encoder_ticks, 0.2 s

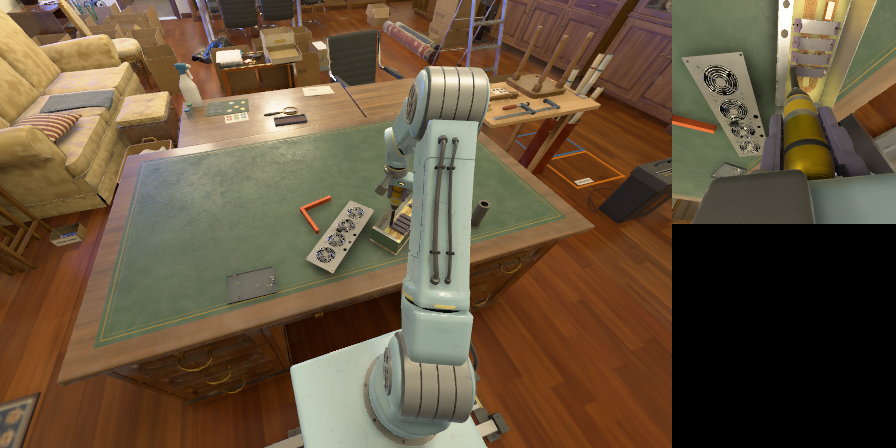R joints 22 42 1 96 -16 50 7, 563 -199 922, -3 -1 -100, -63 -77 3, 33. Torso joints 540. Base. Camera 13 161 1524, 62 -20 -76, -30 -95 0
2298,2525,2060,3139,1867,2621,2123,33,540,0,0,2048

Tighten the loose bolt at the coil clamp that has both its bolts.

2300,2526,2063,3143,1872,2609,2125,0,540,0,0,2048
